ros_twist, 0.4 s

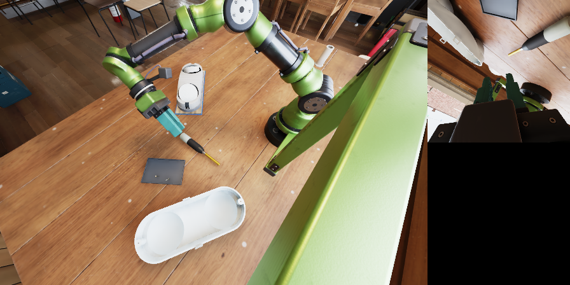R 262 336 161, -76 -1 -65, 50 -64 -58, 26. Camera 21 451 527, 30 -36 -88, -77 -64 0

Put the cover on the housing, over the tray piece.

twist: {linear: {x: -0.048, y: 0.059, z: 0.030}, angular: {x: 1.06, y: -0.27, z: 0.70}}
gripper: {position: 0.026}
